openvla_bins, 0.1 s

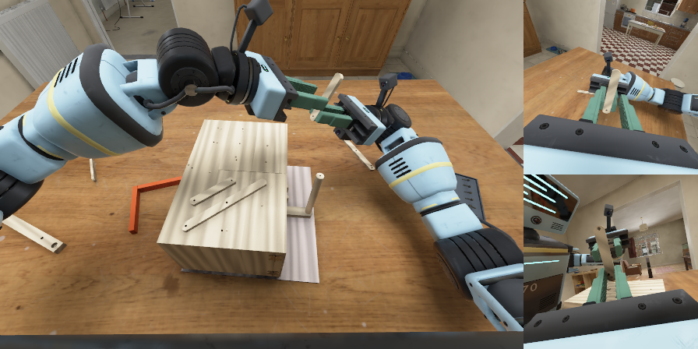R 110 -114 410, -88 1 -47, -32 -75 58, 15. L 89 -133 374, 88 0 48, 31 75 -58, 30. Base. Camera 496, 0 -62 -78

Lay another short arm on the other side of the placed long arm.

128 128 128 128 128 128 1 131 128 129 128 128 128 70 128 128 128
